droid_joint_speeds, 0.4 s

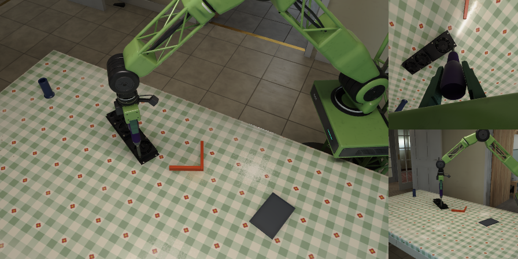R joints -11 42 88 0 49 -5, 924 170 209, 1 1 -100, -27 96 0, 37. Torso joints 605. Base. Camera 755 890 1084, -3 -62 -78, -100 5 0

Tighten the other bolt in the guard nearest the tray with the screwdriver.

[0.00, 0.01, 0.01, 0.00, -0.02, 0.00, 0.74, 0.000, 0.000, 0.000, 0.000]
